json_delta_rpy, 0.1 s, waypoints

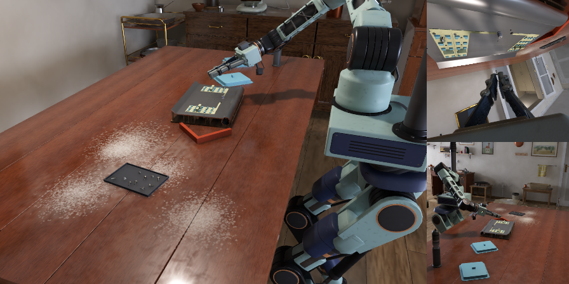R 541 -279 130, 71 60 -38, -63 77 4, 6. Base. Camera 107 933 554, 30 -82 -49, -94 -34 0

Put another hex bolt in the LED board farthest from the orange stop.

{"arm": {"position": {"x": -18.1, "y": -38.4, "z": -10.0}, "rotation": {"roll": 1.5, "pitch": -3.7, "yaw": -5.6}, "grip": 0.00}, "base": {"forward": 0.1, "left": 0.0, "turn_left": 0.0}}
